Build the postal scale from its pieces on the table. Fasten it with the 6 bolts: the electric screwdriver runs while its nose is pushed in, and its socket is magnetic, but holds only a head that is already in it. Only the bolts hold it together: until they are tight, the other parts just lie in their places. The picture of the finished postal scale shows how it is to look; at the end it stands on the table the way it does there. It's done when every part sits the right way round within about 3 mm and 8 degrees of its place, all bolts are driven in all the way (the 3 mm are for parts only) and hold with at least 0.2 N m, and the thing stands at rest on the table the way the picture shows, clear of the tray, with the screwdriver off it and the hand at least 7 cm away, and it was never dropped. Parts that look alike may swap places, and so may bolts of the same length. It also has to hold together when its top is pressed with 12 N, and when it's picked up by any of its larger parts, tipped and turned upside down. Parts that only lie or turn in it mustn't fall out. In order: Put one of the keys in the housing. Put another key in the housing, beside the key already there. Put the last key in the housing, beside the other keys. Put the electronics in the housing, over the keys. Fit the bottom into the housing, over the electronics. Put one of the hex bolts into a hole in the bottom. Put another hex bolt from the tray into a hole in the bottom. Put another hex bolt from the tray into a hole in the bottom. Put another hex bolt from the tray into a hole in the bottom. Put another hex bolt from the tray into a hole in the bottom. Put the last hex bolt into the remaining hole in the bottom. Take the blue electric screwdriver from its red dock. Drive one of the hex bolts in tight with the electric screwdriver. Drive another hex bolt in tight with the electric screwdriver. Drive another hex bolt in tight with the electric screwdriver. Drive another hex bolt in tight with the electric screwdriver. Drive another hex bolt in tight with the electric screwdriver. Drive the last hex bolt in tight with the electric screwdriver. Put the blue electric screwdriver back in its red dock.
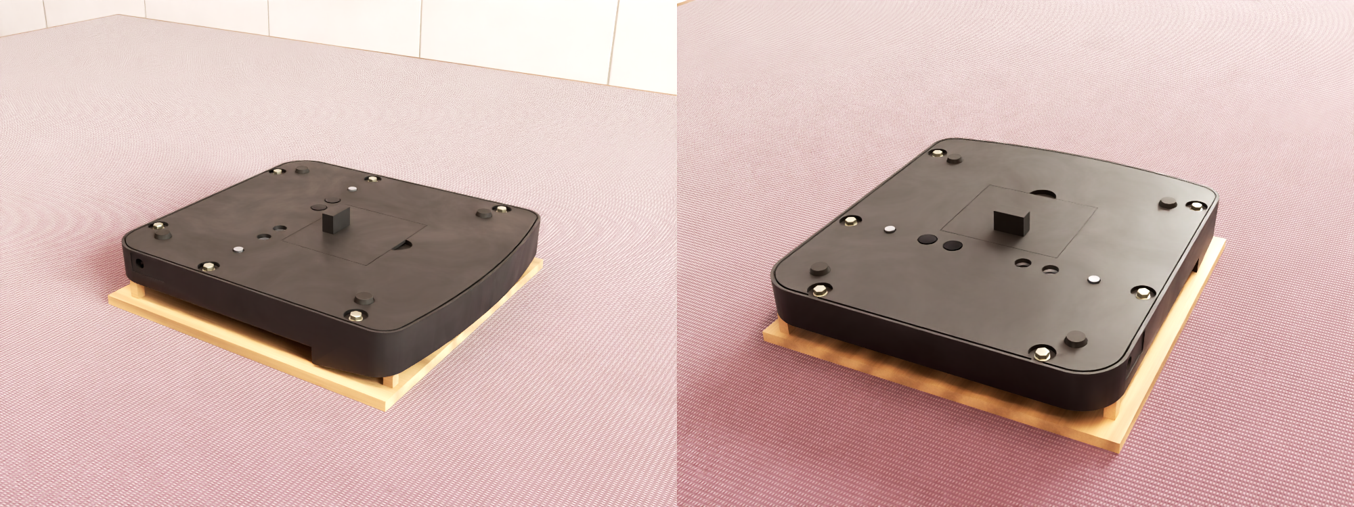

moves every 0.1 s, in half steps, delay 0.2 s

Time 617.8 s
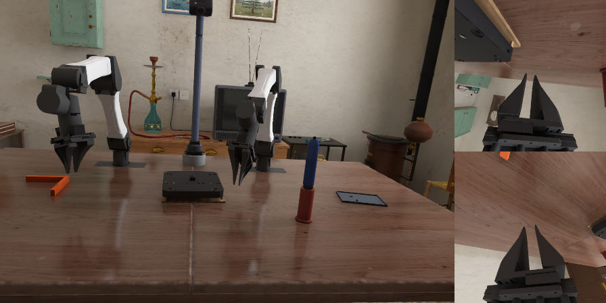C513 R394574463519597483564501577018 L517583480485578440598503480014

L635522531531458503500
L634522538533456504503
L634518544534456506497
L632514547534454508500
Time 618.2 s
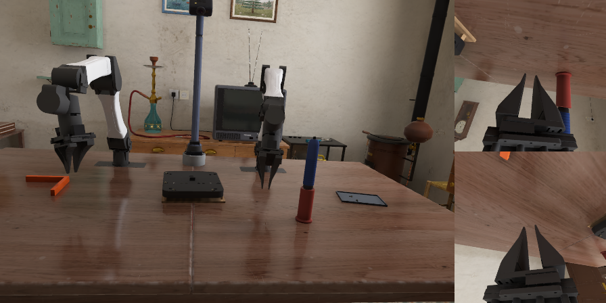C513 R394574463519597483564501577018 L539585482498585448600504503017

L631508549533454510500
L630506551532454512500
L628506548533454515500
L628506548532454516500
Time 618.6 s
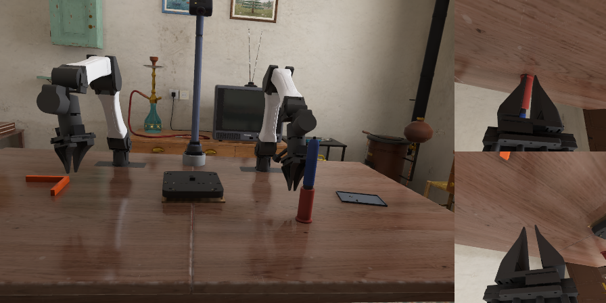C513 R394574463519597483564501577018 L560586487507591460596504527014

L623506548532454516503
L618504554531454518500
L614504564529452519497
L613504572526452520500
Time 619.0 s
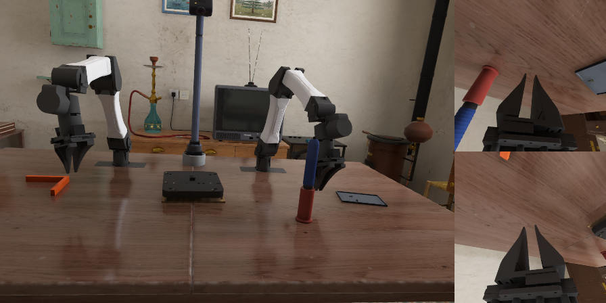C513 R394574463519597483564501577018 L582585491510596473587504549017

L613506576523452521500
L612512574518454519500
L602518565514460517500
L585528555511466514500
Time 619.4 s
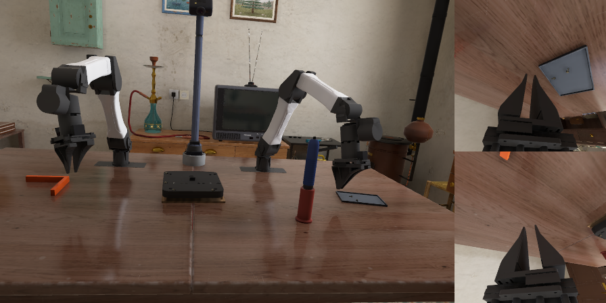C513 R394574463519597483564501577018 L601585500509598484572504569013

L555542544510476513500
L528550534508484512500
L507550525506490511500
L496542514505494509500
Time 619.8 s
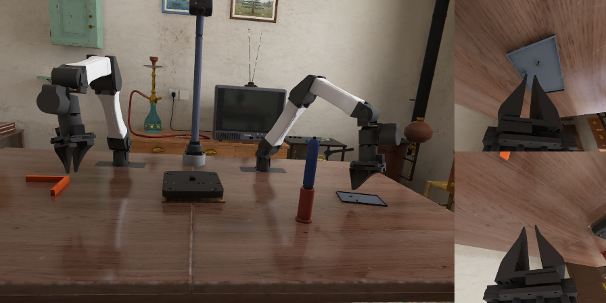C513 R394574463519597483564501577018 L614590508507599490560504580013

L490534507
hold
hold
hold
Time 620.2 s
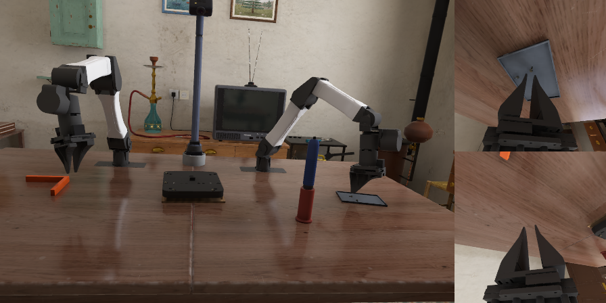C513 R394574463519597483564501577018 L613592510505600492559503580013

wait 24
L495518502503498503500
L496516498508500501500
L497516497511500500500
L496520498513500499500
L497520497513500499500
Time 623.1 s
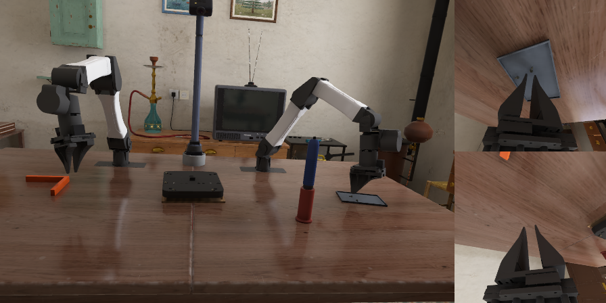C513 R394574463519597483564501577018 L613593509506600492560503580013

L497518497513502501500
L499518497511500500500
L501518498511500500500
L500516500
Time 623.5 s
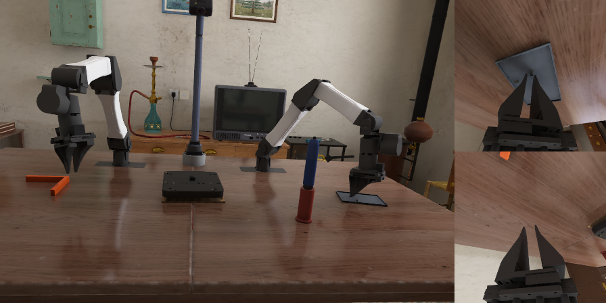C513 R394574464519597483564501577018 L613594509506600497560499580013

L498514499508500501500
L499512497
L499512497506500501500
hold
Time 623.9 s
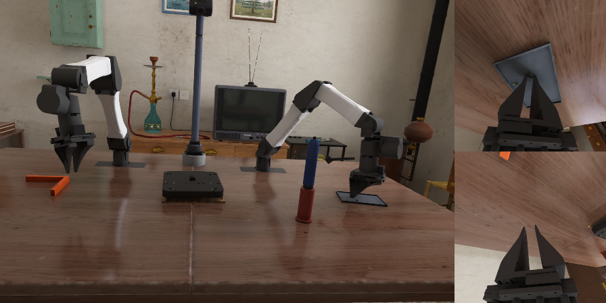C513 R394574463519597483564501577018 L613596509505600499560497580013

hold
hold
hold
hold
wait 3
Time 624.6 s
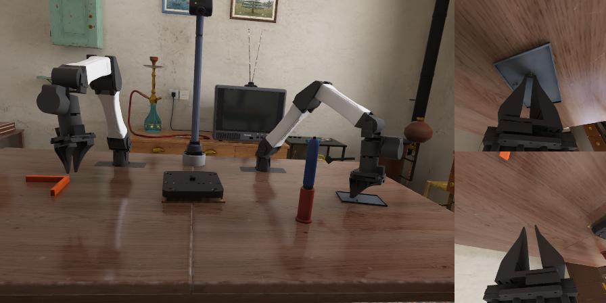C513 R394574464519597483564501577018 L613596509506600500560497580013

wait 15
L500504496502500501500
L502498496498500499497
L502496496
L503496497498500499497
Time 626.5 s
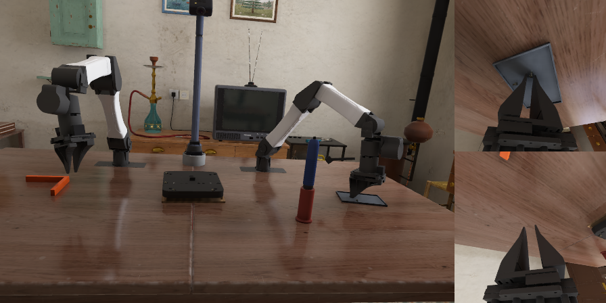C513 R394574464519597483564501577018 L613596509506600500560497580010

hold
L502496496
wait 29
L502490496499498497500
L502474495497492497500
L505460493496480494500
L510454491495462491500
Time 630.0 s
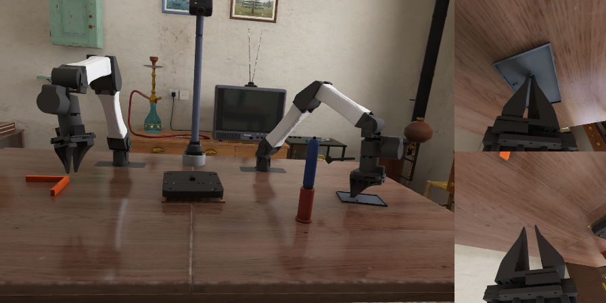C513 R394574464519597483564501577018 L613596509506600500560497580006

L515454491493446490500
L515466496494430489500
L513476501496420489500
L513480506498412490500
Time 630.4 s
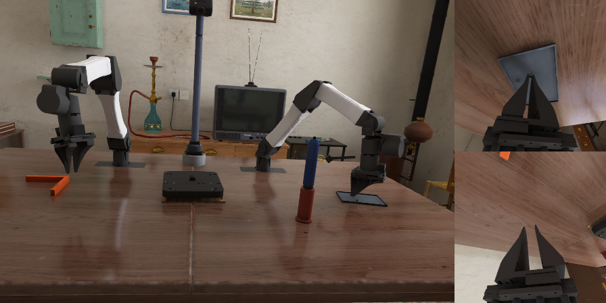C513 R394574464519597483564501577018 L613593508507600500545497589006

L512484507497410492500
L509488510499414493500
L508488512499424493500
L509488510497438492500
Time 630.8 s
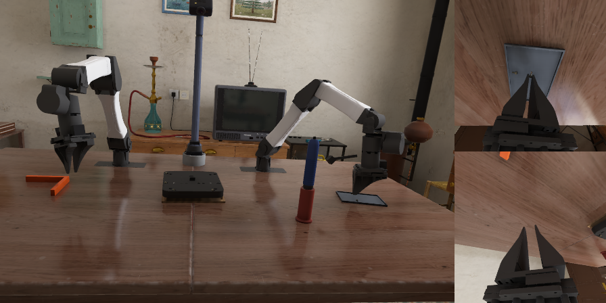C513 R394574464519597483564501577018 L614593509509600503510497599006

L506496511498454495500
L502516514503470499500
L502532514505480502500
L501534512
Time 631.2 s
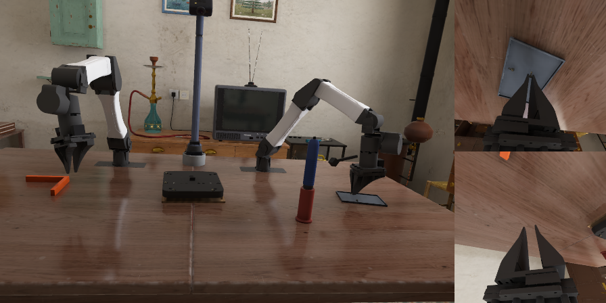C513 R394574464519597483564501577018 L614594510508600505486496599006

L500532509
hold
L500526509
hold
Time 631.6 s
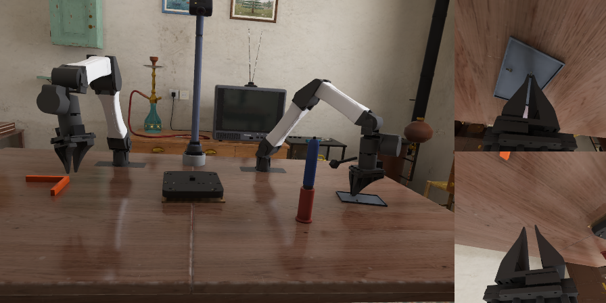C513 R394574464519597483564501577018 L614595511507600506483495598006

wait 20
L501514507504498502500
L502502501500500500500
L503496499498500499507
L503494499
hold
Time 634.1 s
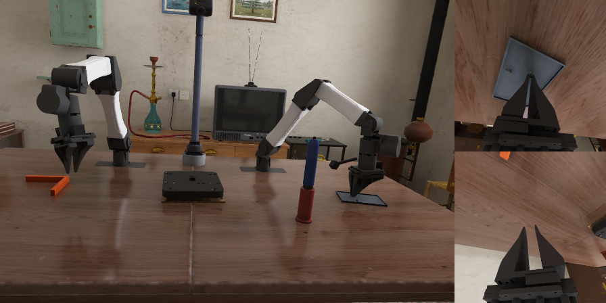C513 R394574464519597483564501577018 L614596511508600506482496598013

hold
hold
hold
hold
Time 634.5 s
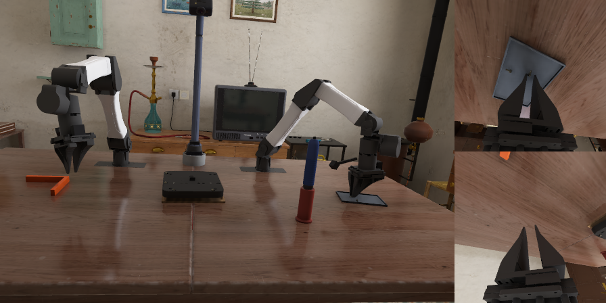C513 R394574464519597483564501577018 L614595511508600506483496598013

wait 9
L503492499
L501478498498502499500
L495466498497502503500
L487472501497504512500
L479482502496506520500
L480484500492506529500
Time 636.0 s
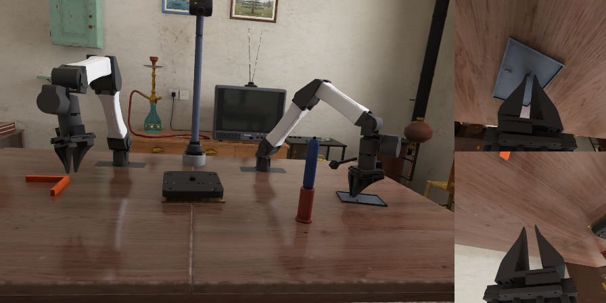C513 R394574464519597483564501577018 L614595511507600506483495598013

L483490499487506534500
L496498500486504536500
L502506501485502533500
L505510502490500528500
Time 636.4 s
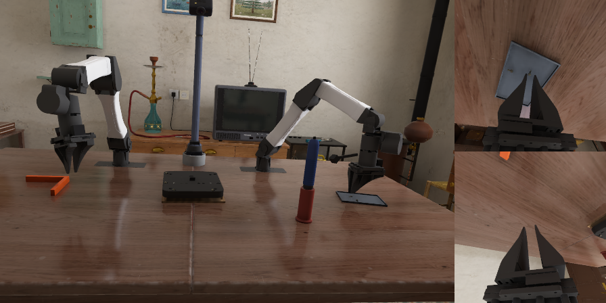C513 R394574464519597483564501577018 L612591510498600502485498599013

L506512501490500522500
hold
L501506498
L498504499
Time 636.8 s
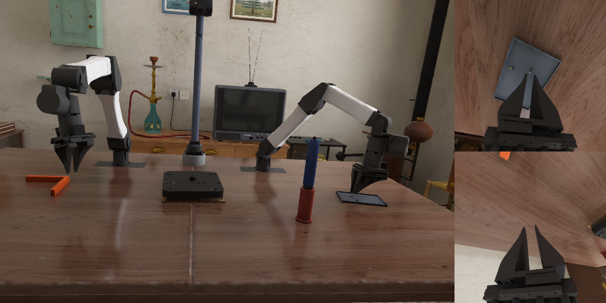C513 R394574464519597483564501577018 L614592511487599497484501599013

hold
hold
hold
L502506501500500504500
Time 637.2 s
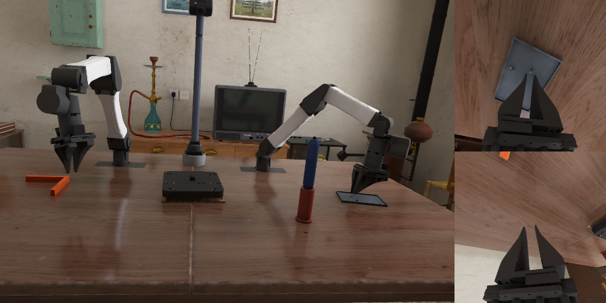C513 R394574464519597483564501577018 L613592510485599496485502599013

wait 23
L498512504505510504500
L493514506510518502500
L492520503513524501500
L493524501513524501500
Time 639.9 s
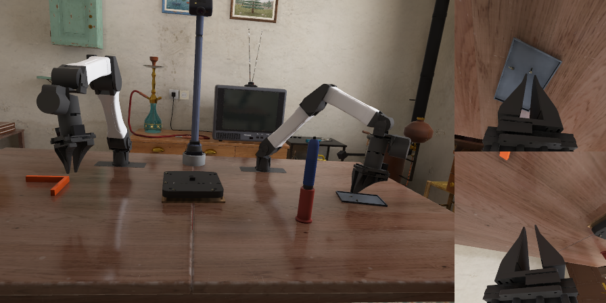C513 R394574464519597483564501577018 L613592510484599496486502599013

L493524497513518501500
L495522496513510501500
L499518497
L500516500510504502500
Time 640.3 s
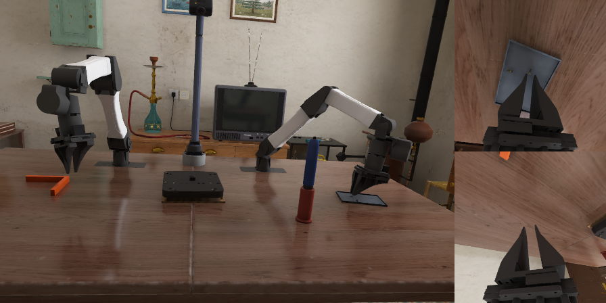C513 R394574464519597483564501577018 L613594510484599502494497600013

L500514500508502501500
L498516499508502501500
hold
hold
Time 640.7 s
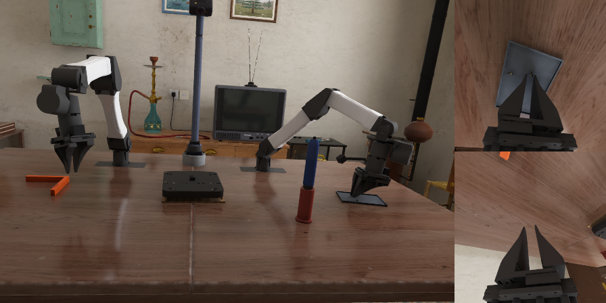C513 R394574464519597483564501577018 L613595510484599504496495600013

hold
hold
hold
hold
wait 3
